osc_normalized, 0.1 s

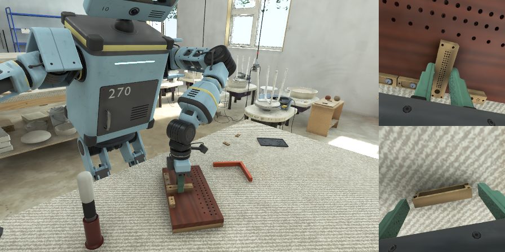R 401 -592 793, 0 0 -100, 98 20 0, 109. L 425 -25 810, 0 0 -100, 83 -56 0, 24. Base. Camera 909 -492 1303, -64 67 -37, 71 70 4

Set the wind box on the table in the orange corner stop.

[0.003, 0.000, -0.037, 0.000, 0.000, 0.000, -0.99, 0.001, 0.007, 0.000, 0.004, -0.008, 0.035, 0.99, 0.000, 0.000, 0.000]
